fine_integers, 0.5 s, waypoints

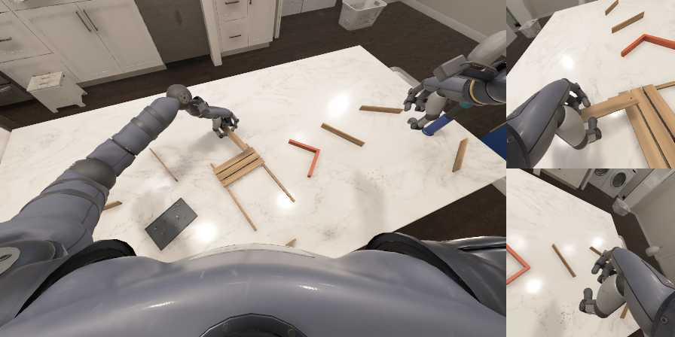R 419 -401 275, 0 0 -100, 98 -21 0, 17, tips 17 25 107, 17 69 108, 7 44 74, -10 40 66, -22 39 59. L 551 81 63, -30 -22 -93, -67 74 3, 11, tips 18 -29 106, 17 -65 108, 6 -45 63, -10 -43 56, -21 -42 51. Base. Camera 114 -2 595, 46 -1 -89, -2 -100 0
41916,-40067,27492,24391,19725,-33,1705,1702,2451,10675,1688,6931,10802,658,4383,7449,-1011,4018,6591,-2150,3898,5940,55146,8092,6268,10075,-25833,1460,1126,1812,-2869,10640,1748,-6499,10762,629,-4491,6263,-1022,-4324,5601,-2146,-4151,5080,0,0,0

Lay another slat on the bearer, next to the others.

41918,-40047,27492,24394,19726,-32,1703,1740,2392,10720,1698,6896,10792,660,4385,7370,-1016,4021,6572,-2144,3886,5903,46051,4313,6268,-2387,-27521,-1356,0,1887,-3442,10425,1847,-5907,10560,630,-4465,6327,-1073,-4277,5553,-2096,-4130,5116,15,0,0
